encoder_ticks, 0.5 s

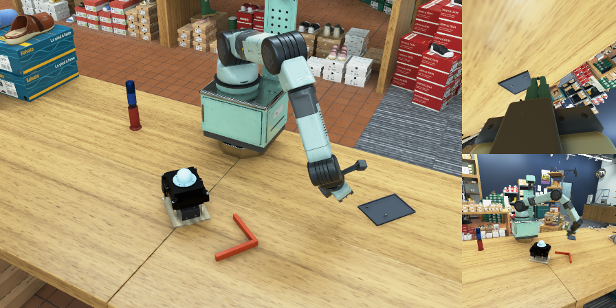R joints -48 66 6 80 34 62 65, 202 437 84, -66 11 -74, -49 -81 31, 6. Camera 1320 670 973, -72 -40 -57, -48 88 0
1505,2799,2121,2954,2440,2756,2787,6

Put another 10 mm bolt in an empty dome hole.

1485,2676,1987,3105,2367,2715,2909,0
